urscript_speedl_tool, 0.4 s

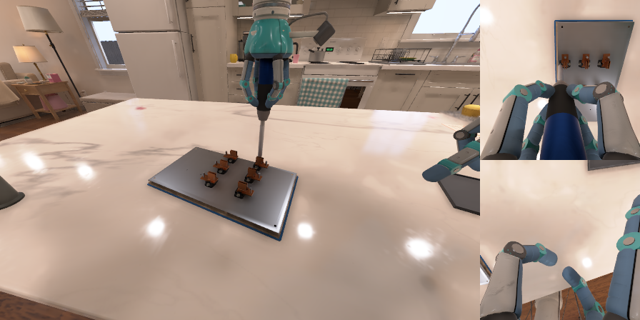R 323 132 158, 0 100 0, 12 0 -99, 14, tips 0 -14 112, 95 0 110, 0 14 111, -96 0 109. L 51 83 347, 0 100 -2, 33 -2 -94, 23, tips 0 20 121, 17 0 122, 0 -17 122, -19 0 122. Base. Camera 261, 0 56 83, 100 0 0

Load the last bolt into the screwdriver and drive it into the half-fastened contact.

speedl(in_tool([0.000, 0.000, 0.000, 0.00, 0.00, 0.00]), a=5) # right
rq_move(228) # right
set_thumb([0.000, 0.000, 0.000]) # right
set_index([0.000, 0.000, 0.000]) # right
set_middle([0.000, 0.000, 0.000]) # right
set_ring([0.000, 0.000, 0.000]) # right
speedl(in_tool([0.000, -0.001, 0.019, 0.00, 0.00, 0.00]), a=5) # left
rq_move(238) # left
set_thumb([0.000, 0.000, 0.000]) # left
set_index([0.000, 0.000, 0.000]) # left
set_middle([0.000, 0.000, 0.000]) # left
set_ring([0.000, 0.000, 0.000]) # left
set_base([0.000, 0.000, 0.000])
